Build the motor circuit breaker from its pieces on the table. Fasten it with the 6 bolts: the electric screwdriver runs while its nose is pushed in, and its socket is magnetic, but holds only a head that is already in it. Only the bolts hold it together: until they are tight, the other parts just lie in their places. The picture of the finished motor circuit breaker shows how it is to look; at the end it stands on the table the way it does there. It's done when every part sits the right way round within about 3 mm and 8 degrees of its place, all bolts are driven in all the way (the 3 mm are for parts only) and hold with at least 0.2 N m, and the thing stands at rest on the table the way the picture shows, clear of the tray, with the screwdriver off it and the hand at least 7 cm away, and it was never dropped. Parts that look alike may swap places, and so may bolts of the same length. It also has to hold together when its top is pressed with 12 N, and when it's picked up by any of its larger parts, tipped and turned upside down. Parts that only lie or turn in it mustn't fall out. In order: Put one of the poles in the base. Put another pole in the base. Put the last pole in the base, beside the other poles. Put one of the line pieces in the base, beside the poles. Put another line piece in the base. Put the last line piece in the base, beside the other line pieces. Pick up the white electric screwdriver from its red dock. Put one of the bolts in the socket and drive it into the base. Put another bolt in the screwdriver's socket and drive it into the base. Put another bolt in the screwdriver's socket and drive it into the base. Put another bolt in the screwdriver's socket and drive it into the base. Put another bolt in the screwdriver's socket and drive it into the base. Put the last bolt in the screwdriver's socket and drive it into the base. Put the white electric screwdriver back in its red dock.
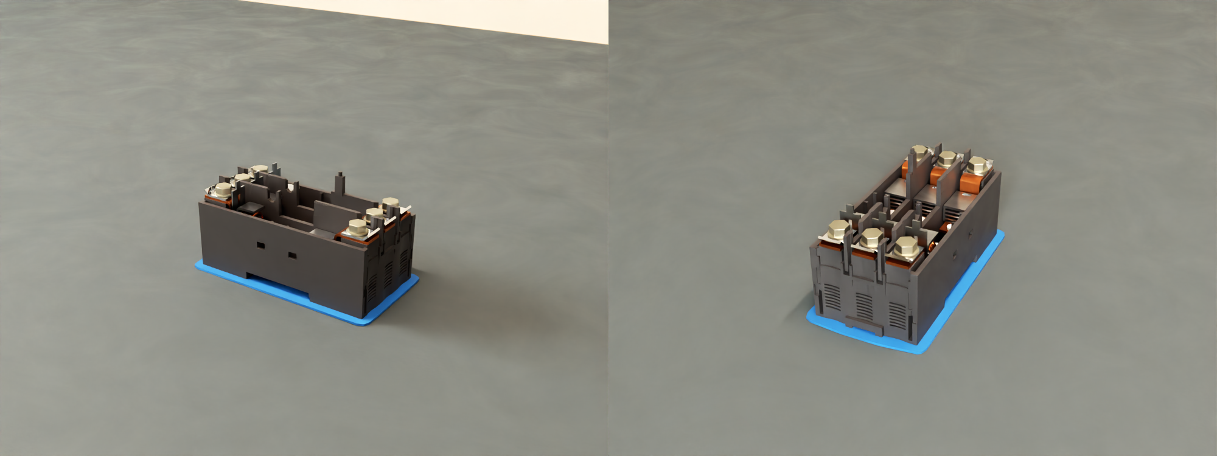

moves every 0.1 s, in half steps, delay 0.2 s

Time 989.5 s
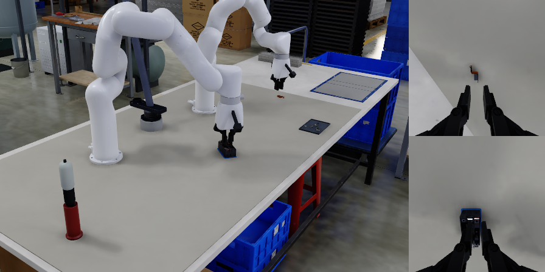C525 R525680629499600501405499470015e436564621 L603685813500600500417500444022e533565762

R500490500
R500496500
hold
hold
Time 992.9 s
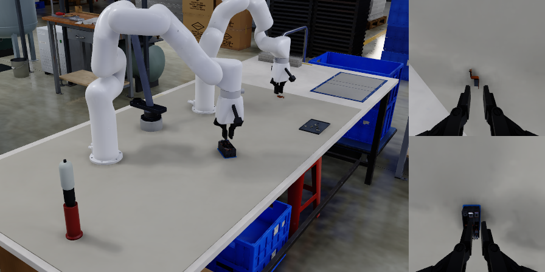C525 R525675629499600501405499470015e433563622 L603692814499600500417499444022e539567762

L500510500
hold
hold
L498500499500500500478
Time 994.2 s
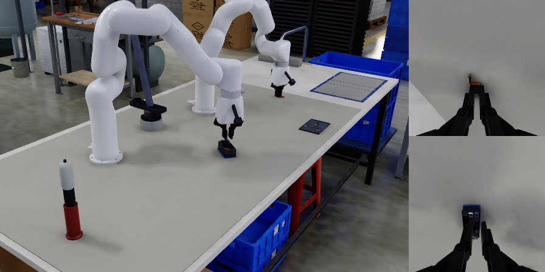C525 R525675629499600501405499470015e433563622 L603696814499600500417499444008e541569762

hold
L500498500
L500496500
L500486500
L498476499
L500466500
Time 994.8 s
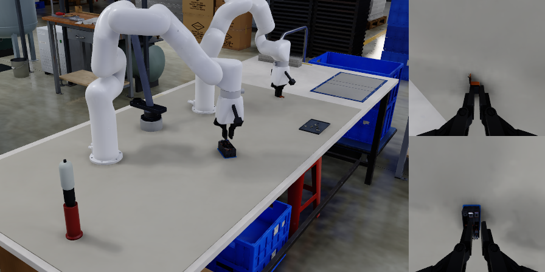C525 R525675629499600501405499470015e433563622 L603695814500600500417499444008e541569762

L498464499
L502464501
L502474501
L500486500
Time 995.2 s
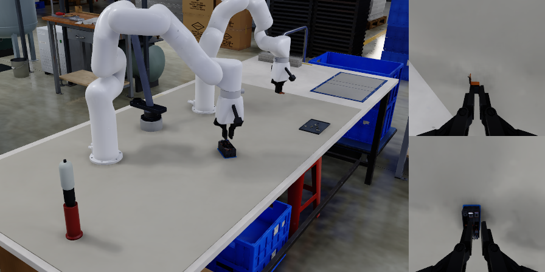C525 R525675629499600501405499470015e433563622 L603689814500600500417500444008e536566762

hold
hold
hold
hold
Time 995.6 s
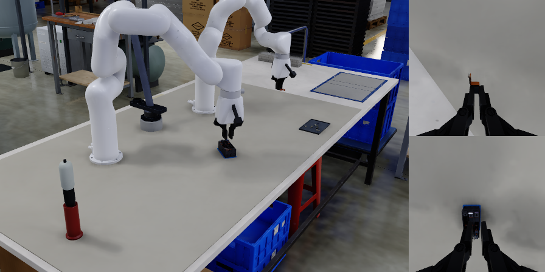C525 R525675629499600501405499470015e433563622 L603685814499600500417499444008e534565762

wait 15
R496498503501500498506 L500498496500502500500
R493496505504496497500 L496494486500506500500
R485490515512492495500 L489490474498512499500
R477486526520488493500 L483486459496520500500
R474478536528482486500 L478480440493528501500
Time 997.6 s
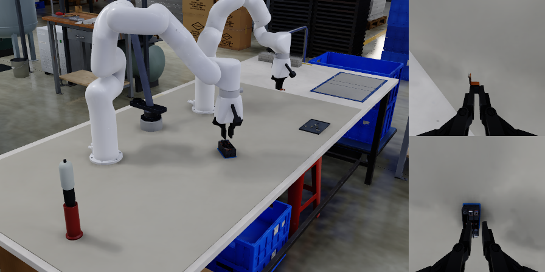C525 R524675630500600503405501468022e432562622 L603685812500600500415499447008e533564762

R469478545536474483500 L468478424493534501500
R472476551544470481500 L462476411491540500500
R481478560550468479500 L459478407490544501500
R495478568555464478500 L459476400488546501500
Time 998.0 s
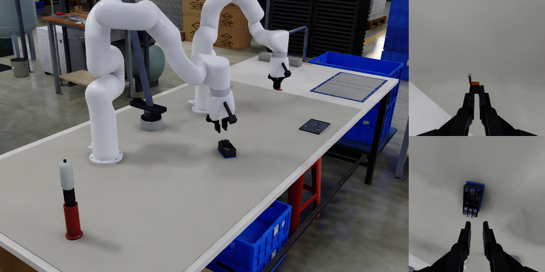C525 R518670638508596526412519456021e422560624 L597680798499600495406498467008e521560763

R512482570555464478500 L459478400487546502500
R528488570554464477500 L461478399488546501500
R540492569554466477500 L464484403490546501500
R550494568550468479500 L467486405490546501500
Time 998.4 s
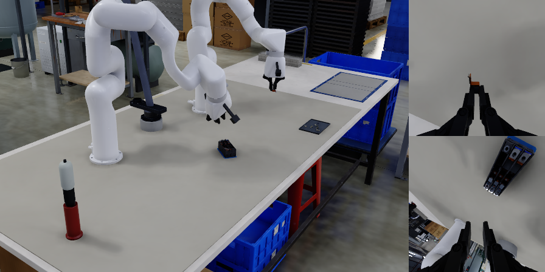C525 R518666653510577563431551448021e423560623 L588675777496599488400496501008e504558766

R559498568547470480500 L470488400487546502500
R567504573544470481500 L474488397488546501500
R569512569541474483500 L474488397488546501500
R568512568537478486500 L477488396488544501500
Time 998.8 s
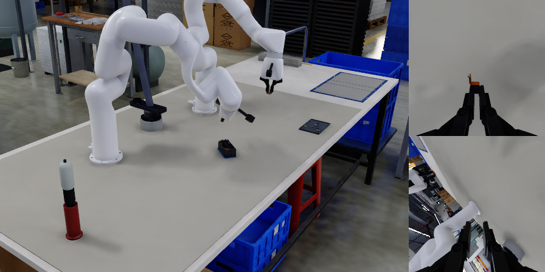C525 R530665668502549587453577457021e442567616 L581672755491598483407497536008e495559769

R566514563534480487500 L475492395488544501500
R558512552527482487500 L469496401490544501500
R551510541521488491500 L460500401490544501500
R539506533516492495500 L453502406488544501500
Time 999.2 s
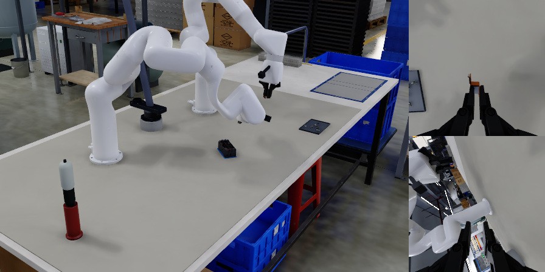C525 R544667682490526596468591472021e463585611 L575670733485597480424501565008e495559771

R527506521511494497500 L447502412488542501500
R516506509 L450500425490538501500
L456500438490532501500
L465502451493526501500
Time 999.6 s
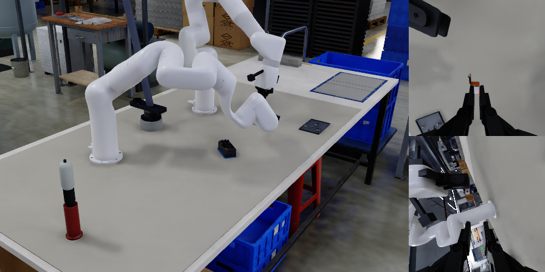C525 R551669688485517597474594480021e473599611 L565670714477595480449506586008e498559770

R500502500500500500500 L478504470496516500500
L486504483497510501500
L494502494
hold
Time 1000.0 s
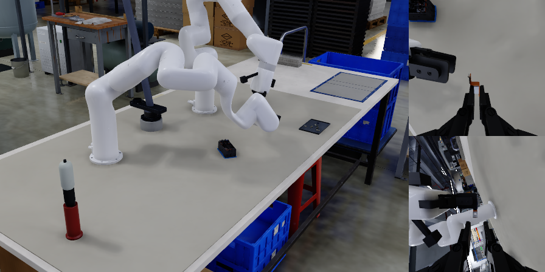C525 R552669688485516597474594480021e473600611 L558671704474594480464510593008e499559769

hold
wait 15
R499500502
R498500508
R496500516
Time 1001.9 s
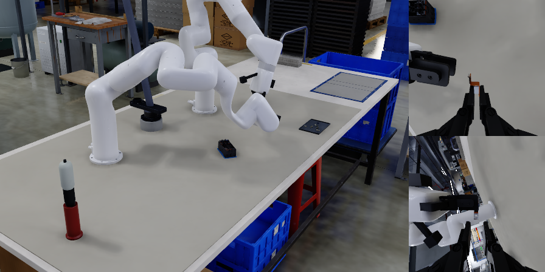C525 R552669688485516597474594480021e474601611 L558671704473594480465510593008e500559769

R494502524500502500500
R496504525499502502500
R498502521
R498502517
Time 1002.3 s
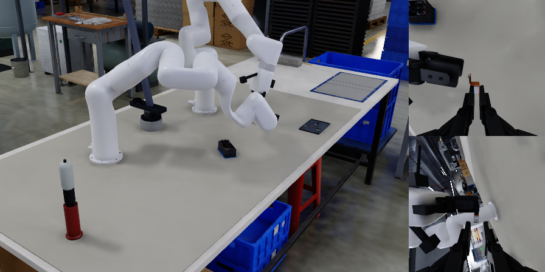C525 R551669692485516598474594480021e473600612 L558671704473594480465510593008e500559769

R498502512
R498502508
hold
hold
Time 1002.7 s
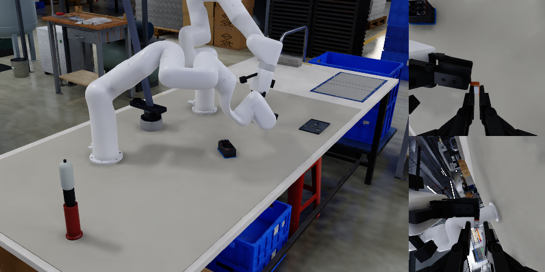C525 R550670696485517598473594480021e474600614 L558671704473594480465510593008e500559769

R501500498500500500479
hold
hold
hold
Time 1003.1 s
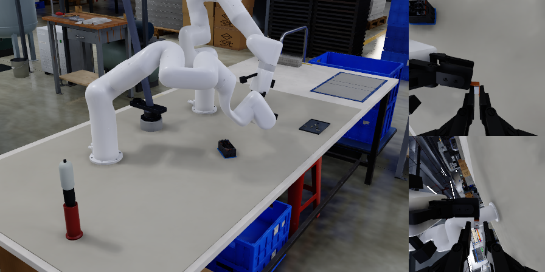C525 R550670696485517597473594480017e474600614 L558671704473594480465510593008e500559769

hold
hold
hold
hold
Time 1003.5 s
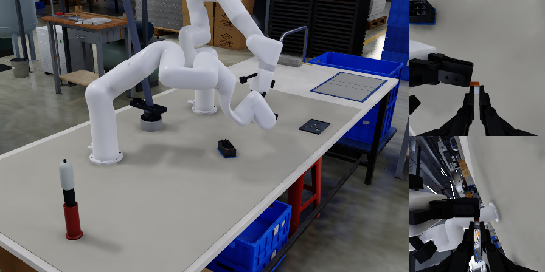C525 R550670696485517598473594480009e474600614 L558671704473594480465510593008e500559769

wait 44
L500500500500500500514
hold
R500500500
hold
hold
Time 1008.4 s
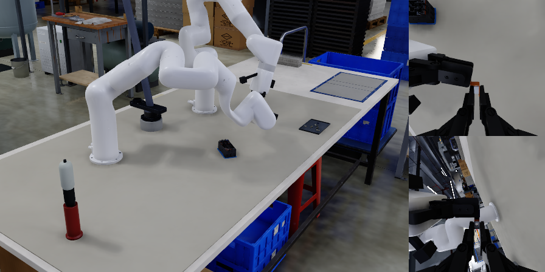C525 R550670696485517598473594480009e474600614 L558671704473594480465510593010e500559769

hold
hold
L502496501
L502492501
L507484504
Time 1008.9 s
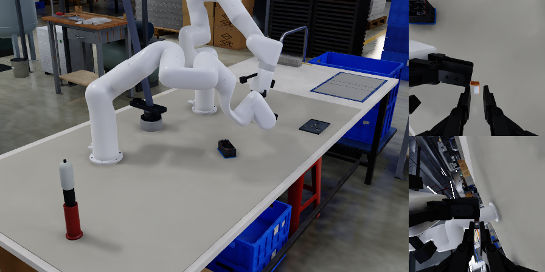C525 R550670696485517597473594480009e474600614 L558671704473594480465510593022e500559769

L512478507501498498500
L527472510504494497500
L540472515507490495491
R498500495497496496500 L561480517511484492500
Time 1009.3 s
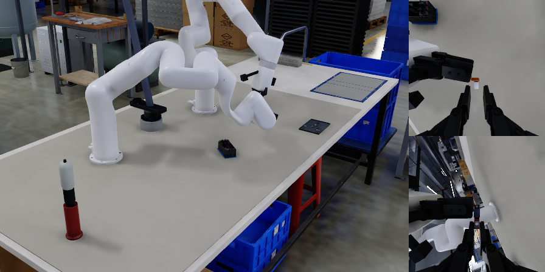C525 R550670696485517597473594480009e474600614 L559668705474594480464510593022e498559770

R495500488496492491500 L576492519515478490500
R493496476494484485500 L587506520518472487500
R489496467491476479500 L600514520522468485500
R485496453486466467500 L605522520523466483500
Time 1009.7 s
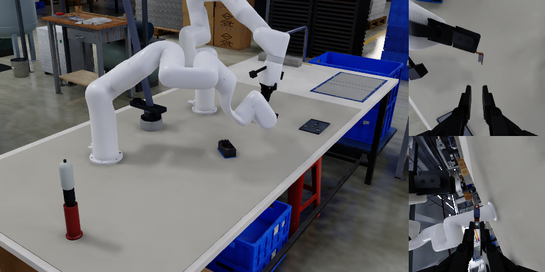C525 R550670694483519597476595478009e474600614 L571664708481597484454505589015e501558767

R479498446482456461500 L604528522523466483500
R478498436480450457500 L601530523523466483500
R477500429479446455500 L604532522523466483500
R477502429479446455500 L600532520521466482500
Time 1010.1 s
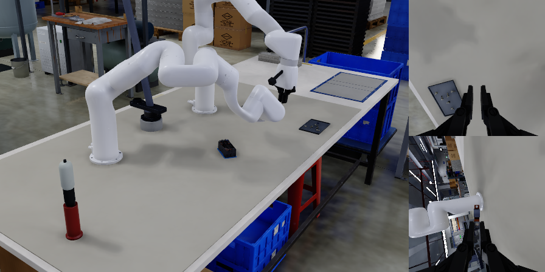C525 R547669685467533589504594467009e474600614 L593668713494600497434498575013e512559756

R476504428478446452500 L600534522522466480500
R479504430478448452500 L592534523521468482500
R480506428478446452500 L593538521522470485500
R482508429477446454500 L580538516518474487500
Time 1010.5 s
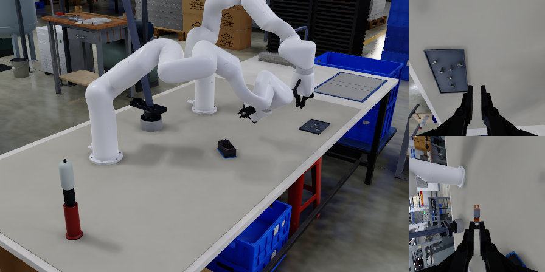C525 R541670670453559566549580464009e472597616 L615675718505599514417496555013e526563744

R481510430477448454500 L564532512516478488500
R482510429477446451500 L549522511510484490500
R481510426477446449500 L531514505507490492500
R481512430478448452500 L519504503
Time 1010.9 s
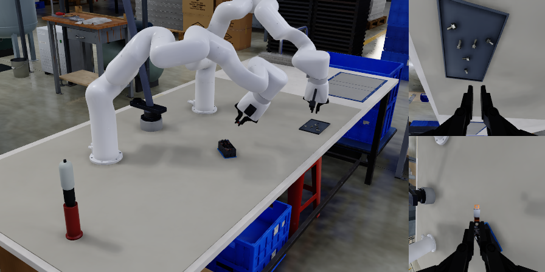C525 R537672655458583537583552480009e464585618 L632683722510595529407498537013e539572733

R480512432480452453500 L504504497503500499500
R481512442482456458500 L500502500
R488510450484464466500
R491508466488474475500
